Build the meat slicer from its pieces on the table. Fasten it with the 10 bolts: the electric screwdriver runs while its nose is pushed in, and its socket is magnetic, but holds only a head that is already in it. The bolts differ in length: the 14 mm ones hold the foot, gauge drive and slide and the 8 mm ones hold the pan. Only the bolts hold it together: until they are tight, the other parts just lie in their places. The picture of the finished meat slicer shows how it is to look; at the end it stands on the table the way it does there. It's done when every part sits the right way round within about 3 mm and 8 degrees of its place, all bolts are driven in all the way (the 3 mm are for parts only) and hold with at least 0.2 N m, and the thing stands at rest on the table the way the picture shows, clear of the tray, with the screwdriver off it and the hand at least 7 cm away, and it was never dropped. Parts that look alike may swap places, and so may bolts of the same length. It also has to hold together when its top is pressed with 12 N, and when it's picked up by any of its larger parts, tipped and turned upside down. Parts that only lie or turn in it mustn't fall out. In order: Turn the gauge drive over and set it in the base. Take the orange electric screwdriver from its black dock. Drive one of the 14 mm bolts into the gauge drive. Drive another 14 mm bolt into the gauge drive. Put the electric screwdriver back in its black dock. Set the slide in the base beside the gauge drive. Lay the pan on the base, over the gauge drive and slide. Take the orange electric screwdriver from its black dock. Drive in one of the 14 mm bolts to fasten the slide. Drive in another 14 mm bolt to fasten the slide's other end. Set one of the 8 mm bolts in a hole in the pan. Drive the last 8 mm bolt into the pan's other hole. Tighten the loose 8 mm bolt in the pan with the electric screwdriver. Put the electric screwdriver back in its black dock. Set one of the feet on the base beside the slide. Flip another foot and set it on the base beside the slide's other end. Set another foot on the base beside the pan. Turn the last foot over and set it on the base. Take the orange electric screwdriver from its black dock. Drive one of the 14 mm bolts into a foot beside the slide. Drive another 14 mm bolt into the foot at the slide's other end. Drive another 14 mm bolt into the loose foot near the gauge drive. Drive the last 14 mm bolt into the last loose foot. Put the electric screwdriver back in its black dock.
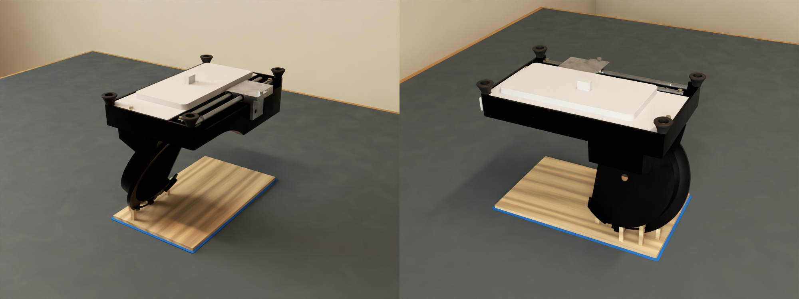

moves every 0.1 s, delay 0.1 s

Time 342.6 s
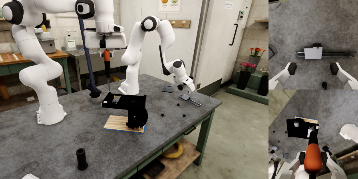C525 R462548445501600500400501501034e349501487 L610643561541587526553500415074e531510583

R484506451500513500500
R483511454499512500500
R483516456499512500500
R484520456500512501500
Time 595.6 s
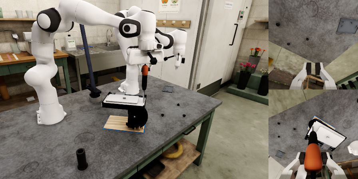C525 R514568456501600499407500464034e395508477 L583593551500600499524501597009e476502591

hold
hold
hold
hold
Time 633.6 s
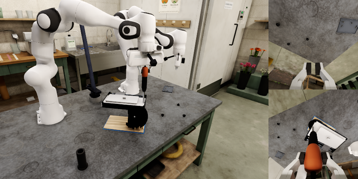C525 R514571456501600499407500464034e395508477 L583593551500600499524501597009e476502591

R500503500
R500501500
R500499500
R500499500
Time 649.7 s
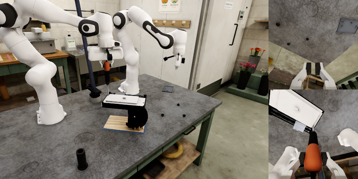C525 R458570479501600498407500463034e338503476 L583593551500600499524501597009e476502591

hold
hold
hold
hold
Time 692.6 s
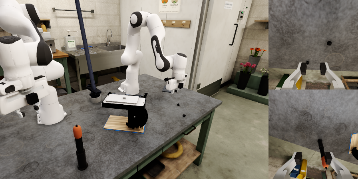C525 R393594387500600500540500592050e338503486 L581635528495600500579504561030e516505582

L529531524499516496500
L522524518499512497500
L516516512499508497500
L509508505
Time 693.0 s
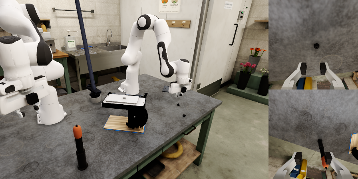C525 R393594387500600500540500592050e338503486 L591645535499600499590501544030e527509579

L503503502500501499500e505502503
hold
hold
hold
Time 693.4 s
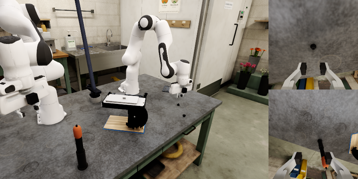C525 R393594387500600500540500592050e338503486 L592645536500600499590500544030e528510580

hold
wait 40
L500502500
L500506500
L500512501
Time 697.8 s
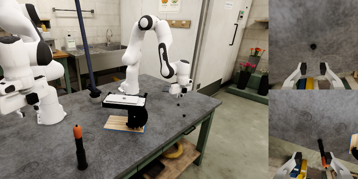C525 R393594387500600500540500592050e338503486 L592647535500600499590501544030e529510579

L500520501500499500500
L500527500
L499528500
L500524500
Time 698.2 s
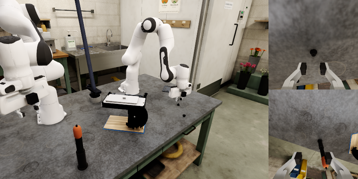C525 R393594387500600500540500592050e338503486 L592657536499600500590501545030e536515575

L500518500
L500513500
L501507500
L501504500
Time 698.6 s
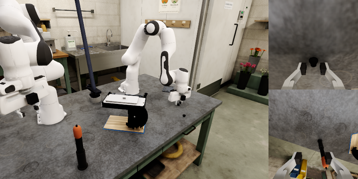C525 R393594387500600500540500592050e338503486 L592663536499600500590501544030e540519573

hold
hold
L500500500500500500491
hold
hold
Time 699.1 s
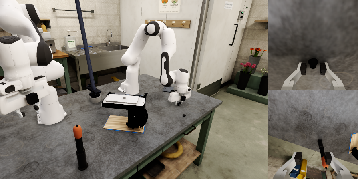C525 R393594387500600500540500592050e338503486 L592663536500600499590501544026e541519573

hold
L500500500500500500492
hold
L500500500500500500493
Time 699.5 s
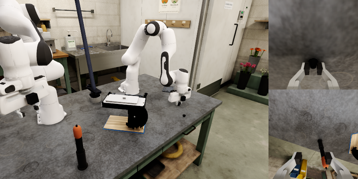C525 R393594387500600500540500592050e338503486 L592663536500600499590501544016e541519573

hold
L500499500500500500493
hold
L500500500
hold
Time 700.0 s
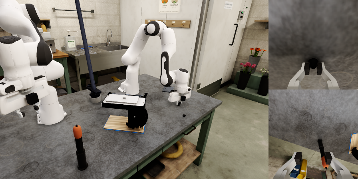C525 R393594387500600500540500592050e338503486 L592663536500600499590501544015e541519573

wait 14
R500500500500500500487
R504500501501499500500 L500497500
R510500502502496499500 L500492500
R520499504504491497500 L501484499
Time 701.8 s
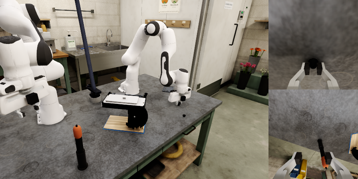C525 R395594387500600501539499592042e338503485 L592662536500600499590501544015e540518573

R530499508506486494500 L500476498500499501500
R540499511507483493500 L494471493500498504500
R546499513508480491500 L486468488499497507500
R548498516509479490500 L478467482498496511500
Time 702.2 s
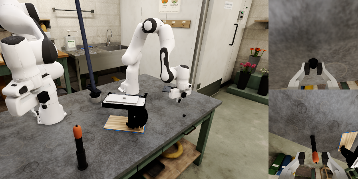C525 R409593390508599510517489598037e342502478 L591652534496600499589504546015e532512578

R548497520509479489500 L474467476497495515500
R549496523508480489500 L471469473495494518500
R550496525508481488500 L468470473492494519500
R548497526508482487500 L468469472489494518500
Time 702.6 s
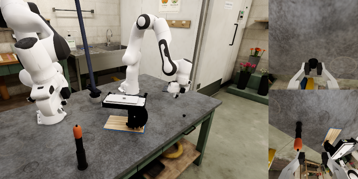C525 R430592398518595526484477596037e350501471 L579639525476597493581524553015e523507581

R545498526507482487500 L469467470487495518500
R544499526507483486500 L469466469485495518500
R545500527507483485500 L468465469482495518500
R546500528507484485500 L468464469480495517500
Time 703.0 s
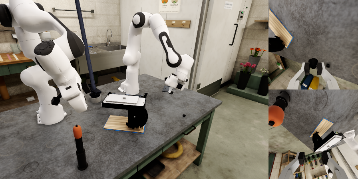C525 R450591408527587540455475585037e360501468 L565625513453584474567553551015e515504583

R546498530507484485500 L469464470478495516500
R545496531507485484500 L470465471476494515500
R544495533507486483500 L471467472475494513500
R542493533507486483500 L472468473474494511500
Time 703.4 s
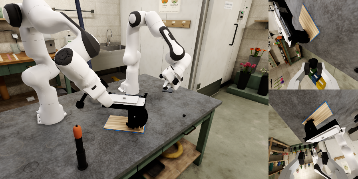C525 R469590420534576555431481570037e373502466 L551610501439559447548580535015e508502585

R540492533507487483500 L473469472474493510500
R538491535507488482500 L475469473474492509500
R538490537507489482500 L477470474474492507500
R537489538507489481500 L477471475474492505500
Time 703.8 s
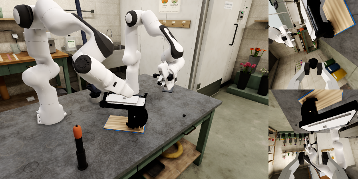C525 R487586434540562568415496553037e382504467 L539597491439527425533594506015e503501587

R536490538507489480500 L476472475474491505500
R535490539508490480500e522508506 L478472478475490504500
R535489540508491480500 L481475481477489503500
R532488539508492480500 L486480485481491502500
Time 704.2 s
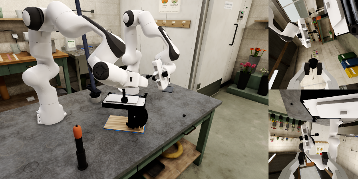C525 R503582449543544579410518539037e392508468 L529585481449493414528593476015e499501586

R529487537508494481500 L490487489487494502500
R522490529507496484500 L494493494493497502500
R515493519505497489500
R509497508503499494500 L499500500
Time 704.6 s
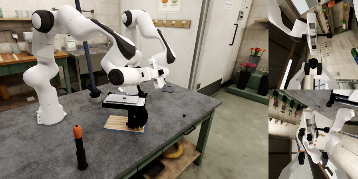C525 R515577463544526586414538533037e398511469 L525580477456478413527589463015e499501586

hold
hold
hold
hold
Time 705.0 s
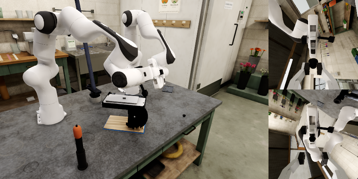C525 R516577464545523587415540534037e399511469 L525580478456477413527589463015e499501586

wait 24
R501500502
R504502507
R508505515500501500500
R512507523501502499500
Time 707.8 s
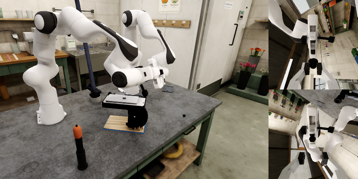C525 R517577466545523587415540534037e399511470 L525580478456478413527589463015e499501586

R513507526501502499500
R511507523
R508505516
R505502509
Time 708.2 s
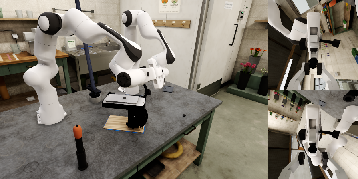C525 R523580476546521586416540536037e402512472 L525580477456478413527589463015e499501586

R502501504
R501500501
hold
R500500500500500500491
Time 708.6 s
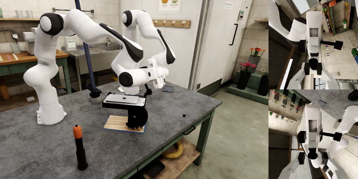C525 R524580477547521586416540536037e402513472 L525580478456478413527589463015e499501586

hold
hold
hold
R500499500500500500491
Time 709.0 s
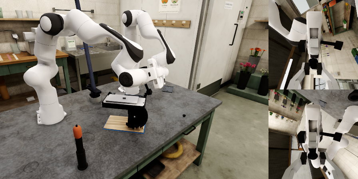C525 R524581477547521586416540536028e402513472 L525580477456478413527589463015e499501586

hold
R500500500500500500492
hold
R500500500500500500492
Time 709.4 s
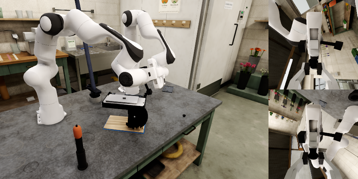C525 R524580477547521586416540536022e402513472 L525580478456477413527589463015e499501586

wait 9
L500500500500500500514
hold
hold
hold
hold
hold
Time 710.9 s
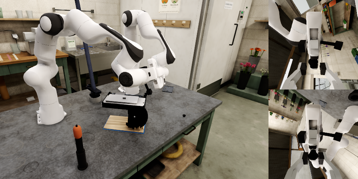C525 R524580477547521586416540536022e402513472 L525580478456477413527589463029e499501586

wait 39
L501500503
L503501507
R499499499 L506504513500500499500
R498499497 L510507519501500499507
R494499493499500500500 L516512520504501496500
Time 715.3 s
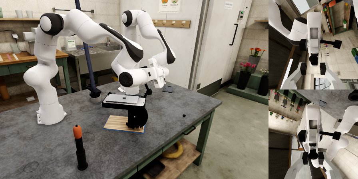C525 R524580477547521586416540536022e402512472 L527581481456478413528589463029e499501587

R489500490497500501500 L521517517508504492500
R480502493492499503500 L523524512512506488500
R471507499486498506500 L525529508515507485500
R464512506480497507500 L527532504517507482500
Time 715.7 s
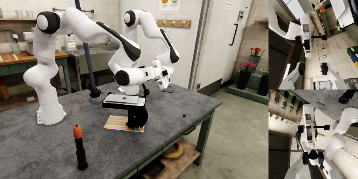C525 R517581474545529584414540532022e395509473 L536589488449495414538588472036e505502586

R460516510476497509500 L530533503519507481500
R458518513475496510500 L530532504519508481500
R458519513474496510500 L529531505518507482500
R458521512474496509500 L529530504518507482500
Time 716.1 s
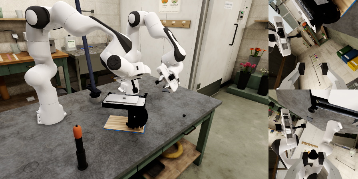C525 R500588479536560571408535516022e379503475 L548603489443531424560579487036e513503583

R456520511474497509500 L530529503519507481500
R456521511474497510500 L531529503519507481500
R458521511474496510500 L530529503519507482500
R458521511474496509500e474498500 L530531504519507482500
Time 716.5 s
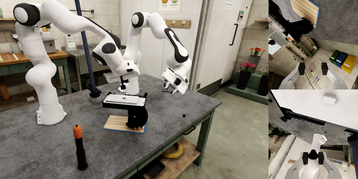C525 R482597484522586546403524501022e365500477 L561615490449563441579562498036e519506579

R456520511474496509500 L529531503518507481500
R457519511476496509500 L530530504518507481500
R460520510478497509500 L531529504518507481500
R470516506483498507500 L532529504518507481500
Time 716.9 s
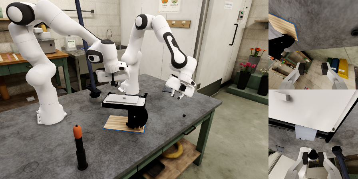C525 R465605489507599514401508491022e356500479 L575628491465587465593538501036e526511573

R481510504488498504500 L530529504518507481500
R490504502494499502500 L528528504517507482500
R496502501 L524527505516506483500
L518521505512505487500
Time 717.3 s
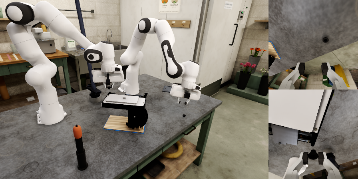C525 R457609490501600500401501488022e354500480 L587640492488599490599512496036e531517564

L512514503508503491500
L507506502504501495500
L501503500502501498500
L500500500
